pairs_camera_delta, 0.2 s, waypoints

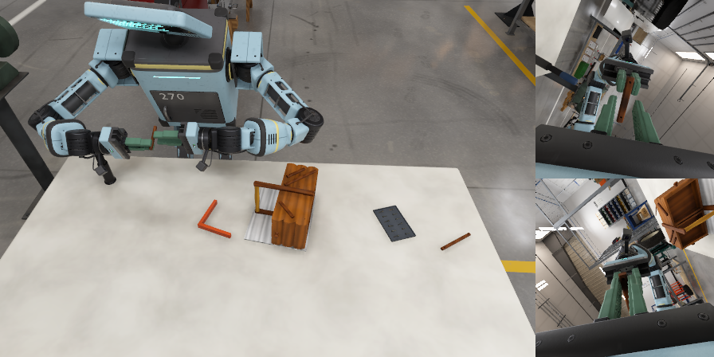R -351 -100 1042, 100 4 -4, 2 41 91, 11. L -320 -120 1050, -100 -3 4, -3 -41 -91, 26. Base. Camera 1823, 0 -70 -71

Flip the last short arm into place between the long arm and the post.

R: position x=+0 y=+0 z=+0 grip=-3 | L: position x=-10 y=+0 z=+0 rotation rx=+0.2 ry=+0.1 rz=+0.1 grip=-3 | base forward=+0 left=+0 turn_left=+0.0
